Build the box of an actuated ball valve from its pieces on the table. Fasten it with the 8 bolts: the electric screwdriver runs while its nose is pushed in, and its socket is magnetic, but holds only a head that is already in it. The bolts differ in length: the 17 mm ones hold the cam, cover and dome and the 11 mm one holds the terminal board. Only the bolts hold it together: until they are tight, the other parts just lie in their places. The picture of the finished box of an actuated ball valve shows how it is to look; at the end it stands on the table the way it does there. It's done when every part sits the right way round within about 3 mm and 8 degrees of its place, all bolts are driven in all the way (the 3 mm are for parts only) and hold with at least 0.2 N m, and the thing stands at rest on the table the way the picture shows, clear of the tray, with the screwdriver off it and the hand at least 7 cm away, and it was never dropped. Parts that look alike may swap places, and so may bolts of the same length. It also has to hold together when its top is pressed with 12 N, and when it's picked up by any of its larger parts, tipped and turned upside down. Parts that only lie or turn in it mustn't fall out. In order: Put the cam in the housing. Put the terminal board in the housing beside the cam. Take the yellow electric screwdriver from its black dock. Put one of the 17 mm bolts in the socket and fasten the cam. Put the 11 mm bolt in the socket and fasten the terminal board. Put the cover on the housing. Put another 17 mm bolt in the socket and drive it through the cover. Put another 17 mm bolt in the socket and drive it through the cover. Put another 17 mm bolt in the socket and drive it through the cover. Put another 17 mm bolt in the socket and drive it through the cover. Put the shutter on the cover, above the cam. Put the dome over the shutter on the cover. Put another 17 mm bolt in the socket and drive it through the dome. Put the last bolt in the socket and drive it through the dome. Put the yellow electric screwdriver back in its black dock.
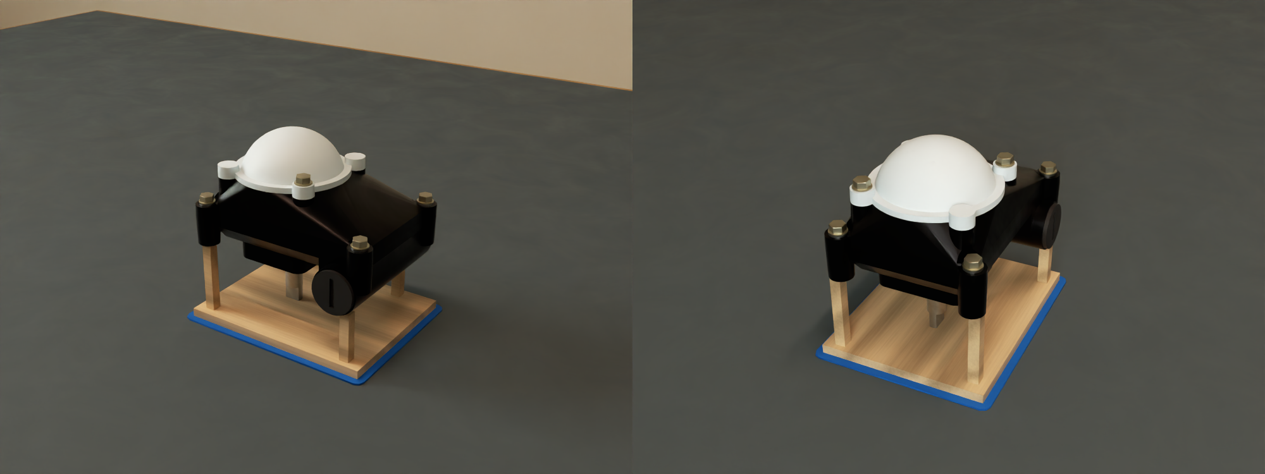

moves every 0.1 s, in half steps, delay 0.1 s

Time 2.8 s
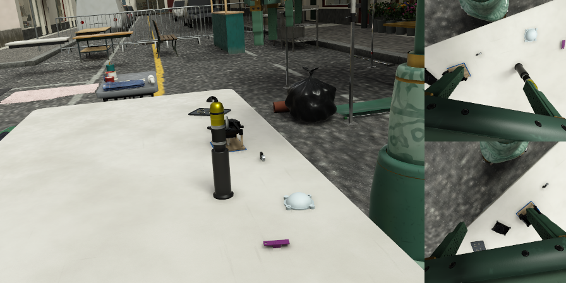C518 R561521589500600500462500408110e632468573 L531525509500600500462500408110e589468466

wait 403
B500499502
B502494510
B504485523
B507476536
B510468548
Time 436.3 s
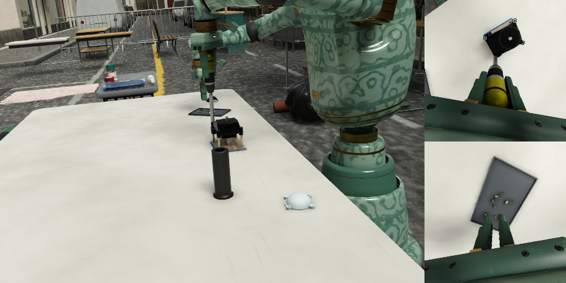C518 R486594681500600500518500402012e542534726 L495554580499600500448499415031e537494521

hold
L502508501
hold
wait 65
R500502500
R503508499 L502504501
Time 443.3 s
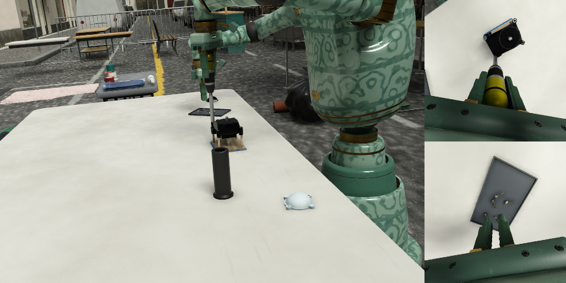C518 R486594681500600500518500402012e543534726 L495554580499600500448499415031e536494521

R506518501 L502498501
R510532503 L502494501
R512540504 L504492502
R508534502501502503500 L504490502
R504524500 L504484502
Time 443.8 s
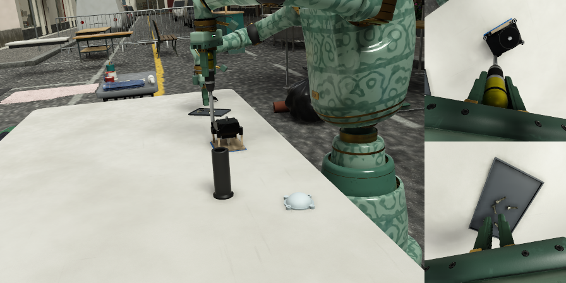C518 R487600682500600500518500402012e544537726 L495553580499600500448499415031e537494521

R502514501 L502474501
R502508501 L500468500
R500506500 L498456499500494500500
R501506498 L500444504500486500500
L509444514500464500500
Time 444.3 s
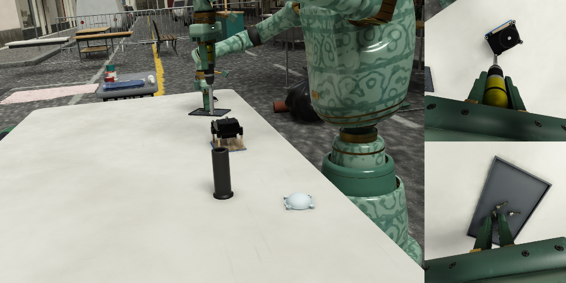C518 R488605682499600500518501402012e545538726 L495546580500600500449500414031e538489521

R502502501500500500488 L518450523500440500500
R502502501 L524458528500430500500
L527462530500428500500
L527468530500432500500
L526470529500438500500
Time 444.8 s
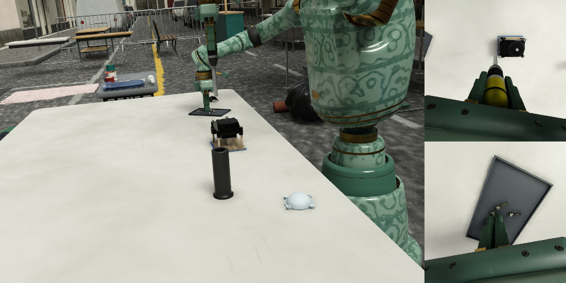C518 R488606682499600500518501402003e545539726 L499533586499600500500500400031e541475527

L523474525500450500500
L520476522500460500500
L514480516500474500500
L510484512500484500500
L505490507500492500500
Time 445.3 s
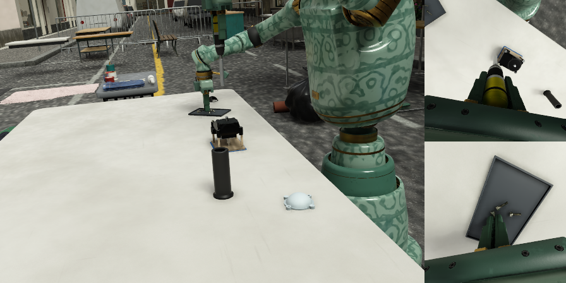C518 R488606682499600500518501402003e545539726 L505527593499600500543500410031e545465533

L503492504500496500500
hold
hold
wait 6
R500496500
R500492500
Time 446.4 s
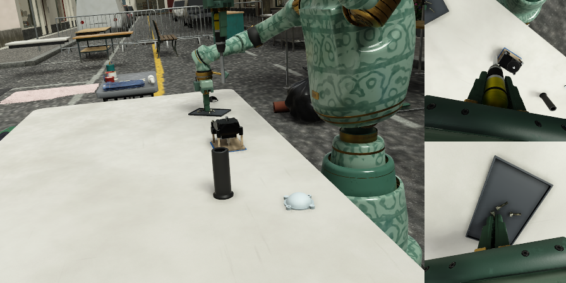C518 R488606682499600500518501402003e545539726 L505526594500600500547500412031e546464534

R502484501
R503476499498500499500
R505466491491508495500
R506460480482516491500
R507456461474526485500
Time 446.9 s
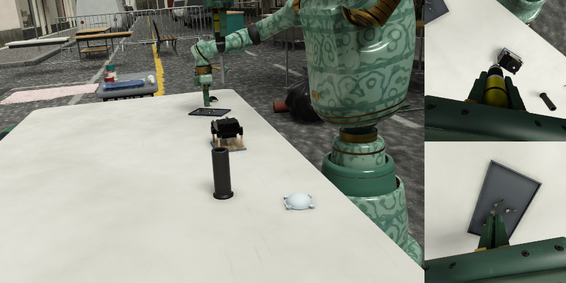C518 R488599680501600496513496401003e545536727 L505526594500600500547500412031e546464534

R508454441468534479500
R510458429465536475500
R511462425464536473500
R512466421465534471500
R510468420466532469500
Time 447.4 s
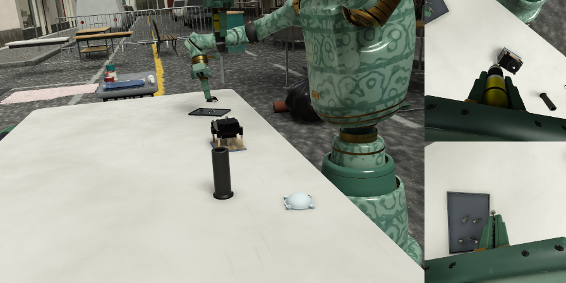C518 R491588663516592463478467408003e542535725 L505526594499600500547500412031e546464534

R509470421467530467500
R511470422471530465500
R513470421472528463500
R514472420471526460500
R513474421472522459500
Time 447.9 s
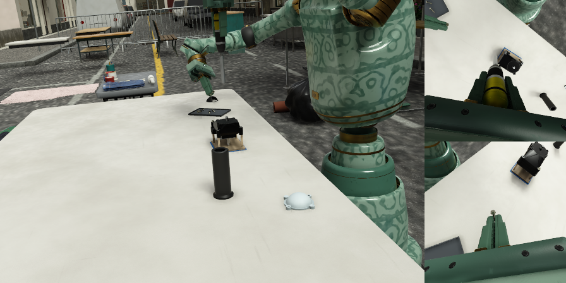C518 R493580641529569434441458431003e538538719 L505526594499600500547500412031e546464534

R513474421474520459500
R515474422476518459500
R518472421474516458500
R520474422475514456500e497542467
R519476424476512454500e503554459
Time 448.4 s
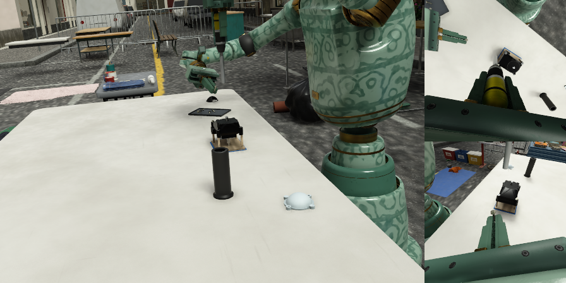C518 R497573619537537415416474452003e535545711 L505526594499600500547500412031e546464534

R517480428479510458500e510562449
R518484435479506462500e518560444
R518492444484504469500e518550448
R517496450490502479500e516540456
R515498463494502490500
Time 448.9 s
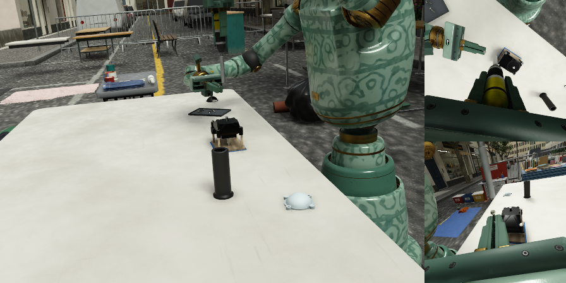C518 R502569601540507409408498460003e537560697 L505526594499600500547500412031e546464534

R513498475e510518480
R507500486500500500500
R505500491
R502500496
hold
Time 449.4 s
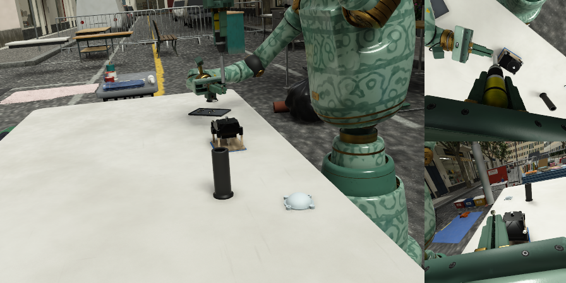C518 R504569596540504408408500460003e539565692 L505526594499600500547500412031e546464534

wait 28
L501498503
L498500508
L497502510
L498502508
L499502506
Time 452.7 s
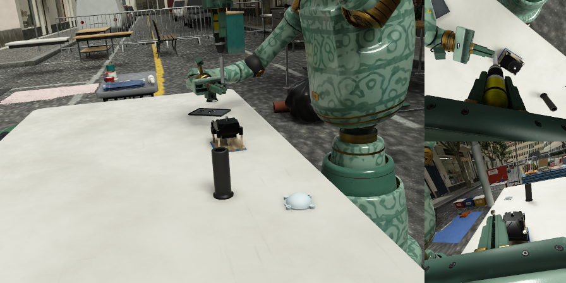C518 R504569596540505408408500460003e539565692 L505526595500600500547500412031e545464535

L501502503
L501504503
L501504503
L502502501
R503498499 L503500499
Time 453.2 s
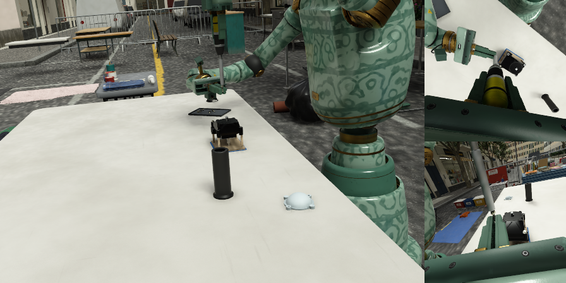C518 R504569596540505408408500460003e539565692 L504528596500600500547500412031e545465536

L503500499
hold
R500498500 L500500500
hold
L500500500
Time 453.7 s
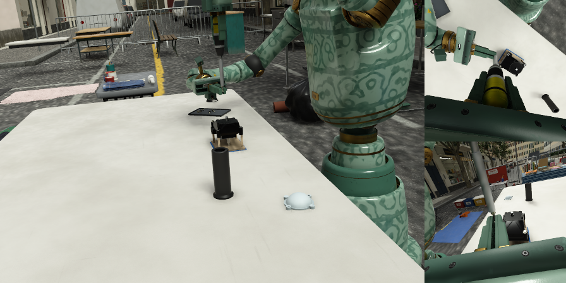C518 R504570596540505408408500460003e539565692 L504528596500600500547500412031e544465536

L500500500
L499502502
hold
L501500503
hold
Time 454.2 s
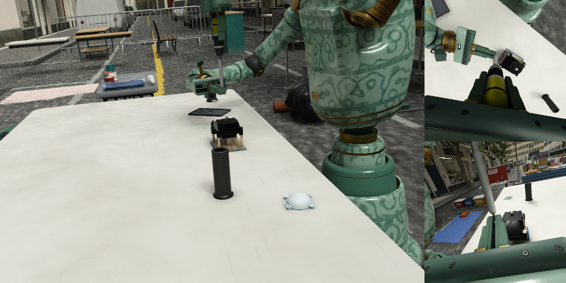C518 R504570596540505408408500460003e539565692 L504529596500600499547500412031e544466537

R502496501502500501500
R500498500505500503500
R500498500509500505500 L502500501502504501500
R500498500511500505500 L503500499502512501500
R499498502509500505500 L503500499502528501500
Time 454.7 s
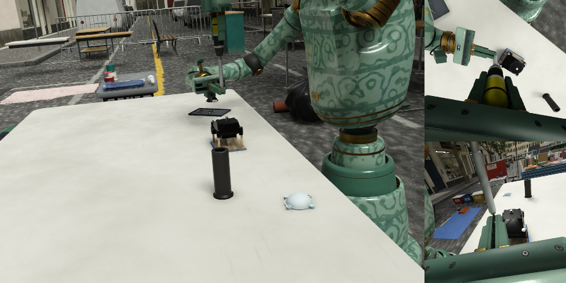C518 R504570596539511409408500460003e538563693 L504529596499600499545500411031e544466537

R499498502507500504500 L503500499502546501500
R499498502505500503500 L503500499501558498500
R502498501 L502502501501566498500
L502502501501570498500
L500500500501570498500
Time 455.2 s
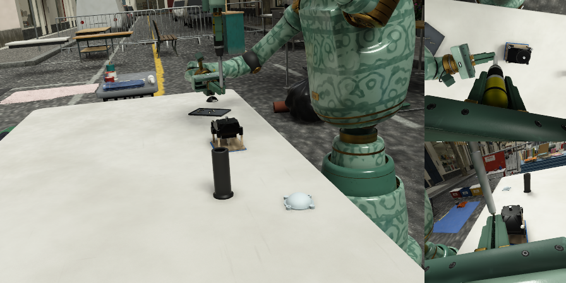C518 R504570596539517410408499460003e536561694 L504529596499600500495500400031e541471534

L502500501500572500500
L502500501500572500500
L502500501500572500500
L502498501501568498500
L502500501500544500500
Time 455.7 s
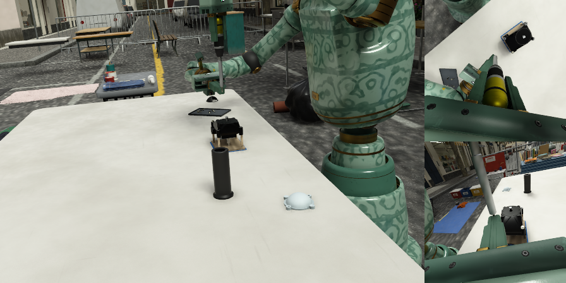C518 R504570596539517410408499460000e537561694 L504529596499600501433500426031e538479532

L502498501500514500500
L504496502502482501500
L504496500502456501500
L500498500500512500500
hold
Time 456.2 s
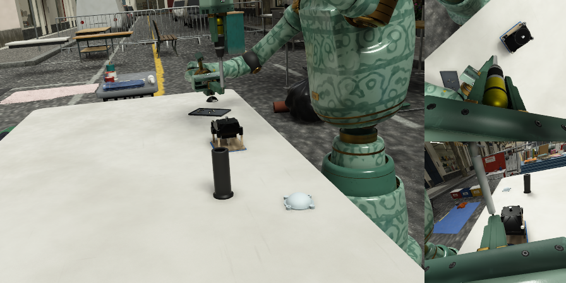C518 R503569596539517409408499460000e537561694 L504529596500600500434500425031e538479532

R500500500 L500498500
hold
R502498501
hold
R499498502500500500514
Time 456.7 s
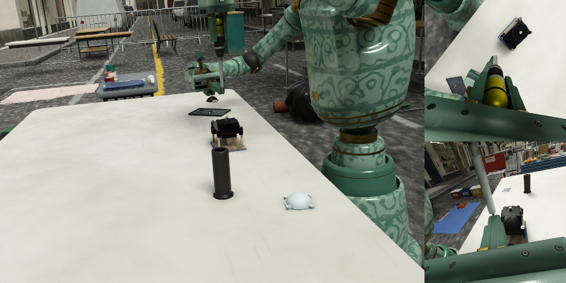C518 R503570596539517409408500460000e537561694 L504529596500600500424500435031e537481532

R500498504500500500508
R499496511500500500512
R496496516
R493494519
R494494515
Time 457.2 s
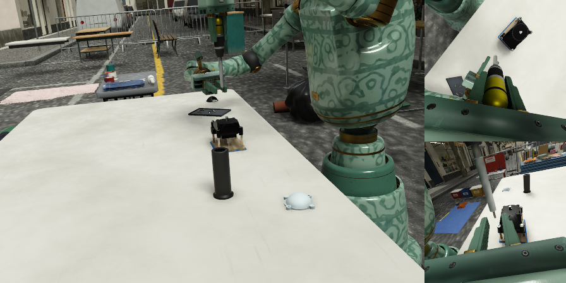C518 R502569599539517409408500460024e537561695 L504529596500600500424500435031e537481532

R497496510
hold
hold
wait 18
R500500500500500500489
hold
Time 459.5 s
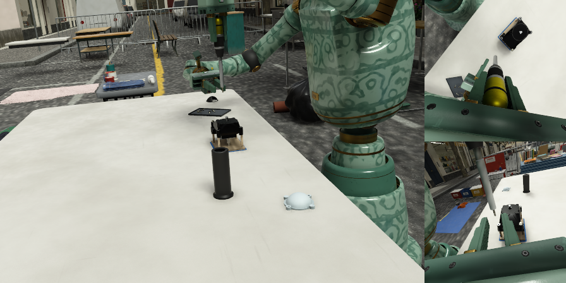C518 R502569601539517409408500460024e537560697 L504529596500600500424500435031e537481532

R502498501
hold
hold
R501498503
R499498506 L502496496
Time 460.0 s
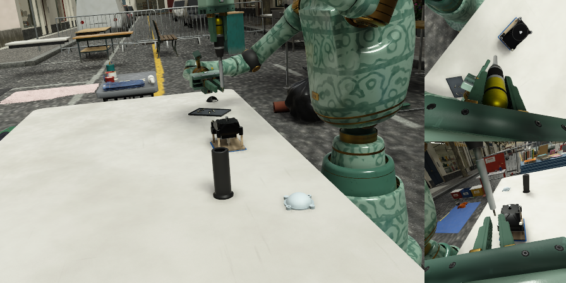C518 R502569601539517409408500460013e537560697 L504529596500600500424500435031e537481532

R497498510 L504496493
R495496513 L505496489
R493496519 L506496485500496500500
R489498526503500504500 L508496480500490500500
R485500537507498513500 L513496471500482500500
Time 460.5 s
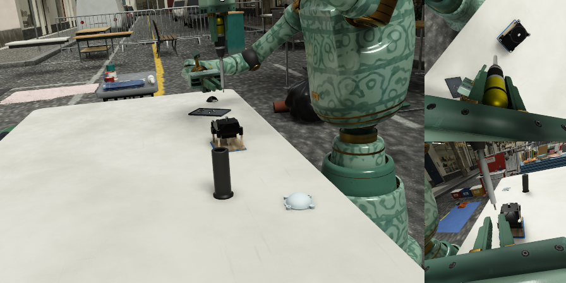C518 R500568605539517410408499460013e536559698 L505529593500600500426500433031e538481529

R483500550513496522500 L517496459500472500500
R481506564518494531500 L520498447500460500500
R480510575524490537500 L523502438500450500500
R479510584526488538500 L521506437500444500500
R478510587525486540500 L519508440498440499500
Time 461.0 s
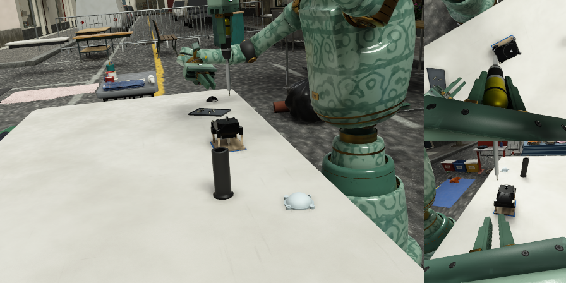C518 R494570622536541416413482454013e535551706 L510530579499600500454500411031e544477517

R479514588526484541500 L517508446498440499500
R484518588527482539500 L513510448500440500500
R485520587528482537500 L515516449500438500500
R483522586529480535500 L516520452500438500500
R481522585530476533500 L515522458499440502500
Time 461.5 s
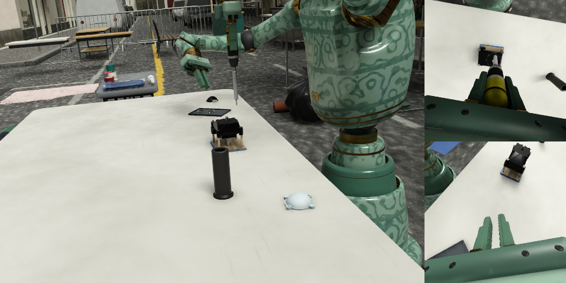C518 R489575646527572436432467435013e537542717 L514534565500600500512500401031e553474506

R479522584531476532500e504488513 L511526465499446502500e519506476
R476524582532474530500 L508532480500462500500
R474528581532472530500 L506536492501480498500
R477530580535470529500 L502530496500492500500
R482532579536470527500 L501522498
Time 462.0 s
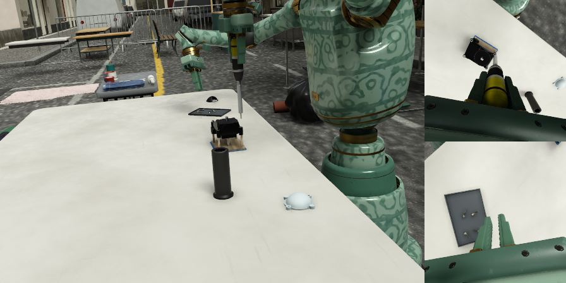C518 R482582670515593465461473412013e538538721 L516543558499600500547500411031e557476500

R486534571536472523500 L500514500
R486534562533474519500 L500508500500500500500
R490534546527478514500 L500504500
R493530532521482511500 L502502501
R496526516514488507500 L502500501
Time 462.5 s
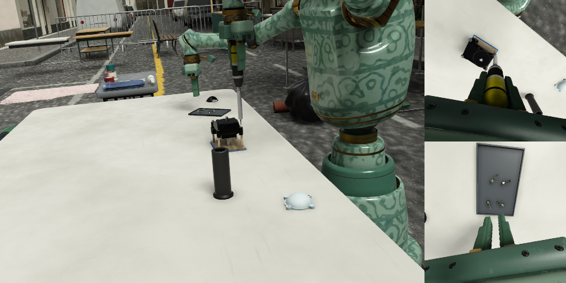C518 R478591686502600496487496401013e541539723 L516547558499600499547500412031e556478500

R500520504
R502510501
hold
hold
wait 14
L499500502
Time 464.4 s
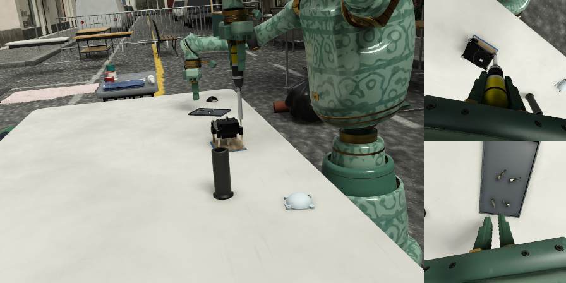C518 R478594688500600500490500400013e541541722 L516547558499600499547500412031e556479500

L496502503
L496502503
L499502502
hold
L503500499
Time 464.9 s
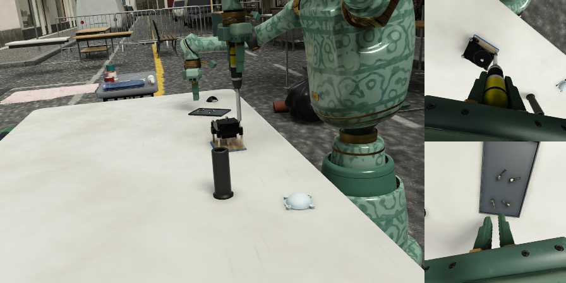C518 R478594688500600500490500400013e541541722 L515548559499600499547500412031e555479500

hold
L503500499
hold
hold
L500500500
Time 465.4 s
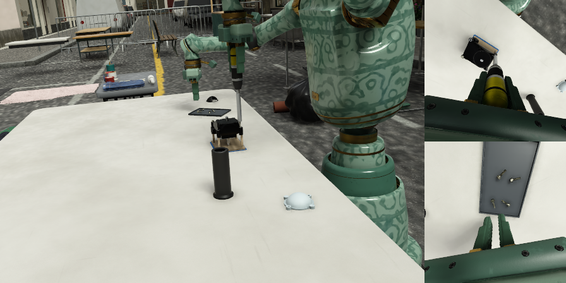C518 R478594688500600500490500400013e541541722 L515549559499600499547500412031e555479500

hold
hold
L503500499
L503502499
L502504501
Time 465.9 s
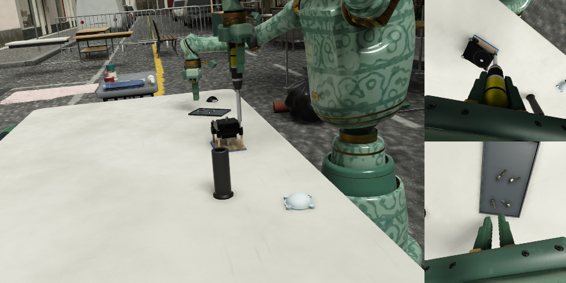C518 R478594688500600500490500400013e542541722 L515549559499600500547500412031e555479500

hold
L502506501
hold
L500508500
L500498500
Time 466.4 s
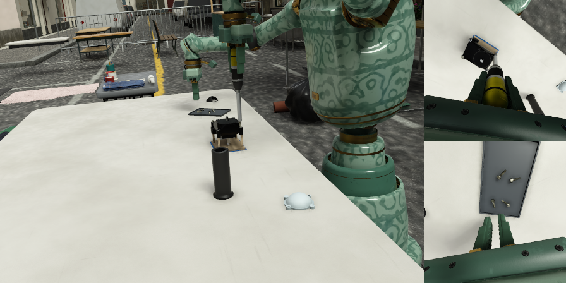C518 R478594688500600500490500400013e541541722 L515549559499600499547500412031e555480500

hold
hold
hold
hold
hold
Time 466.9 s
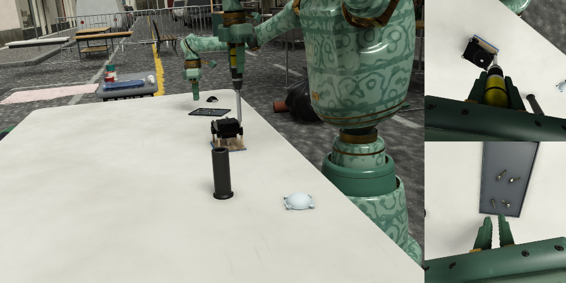C518 R478594688500600500490500400013e541541722 L515549559499600499547500412031e555479500

hold
L503500499
L503498499
L503496499
L501496498
hold
